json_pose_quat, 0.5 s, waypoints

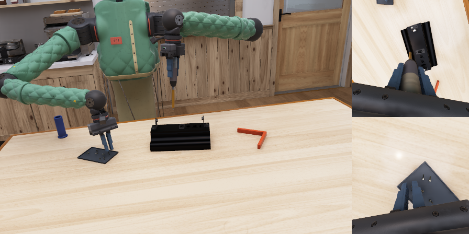R 775 -88 40, 22 12 -97, 49 -87 0, 10. L 737 214 321, 10 -9 -99, -77 63 -13, 31. Base. Camera 1909 113 635, -92 8 -39, 12 99 -8
{"right": {"position": [0.775, -0.088, 0.040], "rotation": [0.032, -0.960, -0.249, -0.125], "gripper": 0.010}, "left": {"position": [0.737, 0.214, 0.321], "rotation": [0.025, -0.426, 0.902, -0.063], "gripper": 0.031}, "base": [0.000, 0.000, 0.000]}

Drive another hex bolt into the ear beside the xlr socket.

{"right": {"position": [0.774, -0.088, 0.040], "rotation": [0.031, -0.960, -0.248, -0.125]}, "left": {"position": [0.753, 0.338, 0.287], "rotation": [0.000, -0.419, 0.908, -0.006], "gripper": 0.021}}
